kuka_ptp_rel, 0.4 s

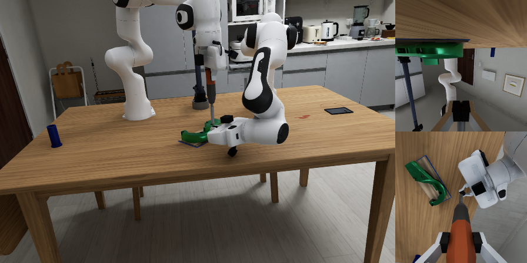R joints 31 15 3 103 -1 62 -70, 580 -3 304, 1 1 -100, 97 26 1, 30. L joints 11 63 7 72 58 101 41, 588 3 99, -69 -71 -14, 71 -70 0, 3. Camera 1608 -130 519, -92 6 -38, 9 99 -7

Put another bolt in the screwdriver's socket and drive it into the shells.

R: PTP_REL {A1 -0.01, A2 0.28, A3 0.01, A4 -0.05, A5 -0.02, A6 -0.23, A7 0.01}
R: GRIP(0.0)
L: GRIP(0.2)
